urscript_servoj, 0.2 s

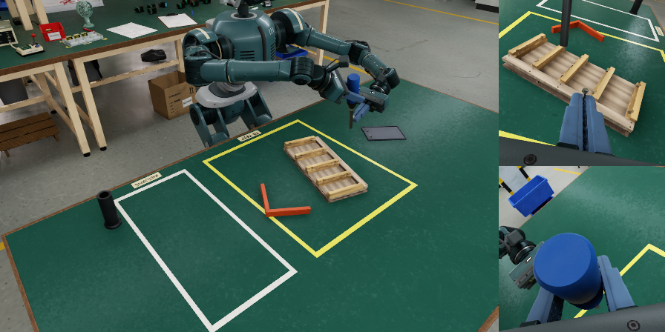R joints 105 33 -97 74 -40 42 -29, 624 -36 1039, 34 82 -46, 84 -48 -24, 35. L joints 70 41 -69 79 -49 57 -67, 559 74 892, 8 -91 -41, -100 -9 0, 2. Torso joints 267. Base. Camera 1223 -915 1535, -63 49 -60, 62 78 -1
servoj([1.8279, 0.5834, -1.6956, 1.2858, -0.6958, 0.7246, -0.5035]) # right
rq_move(173) # right
servoj([1.2173, 0.7105, -1.2064, 1.3730, -0.8605, 0.9893, -1.1681]) # left
rq_move(251) # left
set_torso([0.267])
set_base([0.000, 0.000, 0.0000])

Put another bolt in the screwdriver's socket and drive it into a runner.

servoj([1.8298, 0.5933, -1.6507, 1.3820, -0.6999, 0.6925, -0.5397]) # right
rq_move(252) # right
servoj([1.2170, 0.7114, -1.2063, 1.3743, -0.8607, 0.9886, -1.1678]) # left
rq_move(255) # left
set_base([0.000, 0.000, 0.0002])
